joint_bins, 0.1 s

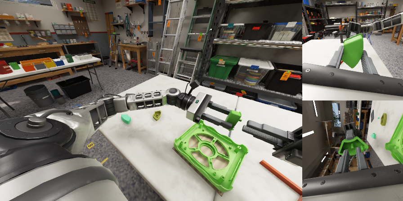R joints 58 49 -65 98 156 -46 -10, 449 -40 247, -1 100 -1, 26 -1 -97, 18. L joints 53 44 -58 99 147 -45 85, 449 14 247, 0 -100 0, -97 0 -26, 43. Torso joints 353. Base. Head 40 35. Camera 107 57 484, 63 53 -57, 64 -77 0

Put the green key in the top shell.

125 123 132 128 120 130 134 42 128 128 128 128 128 128 128 70 128 128 128 128 128 128
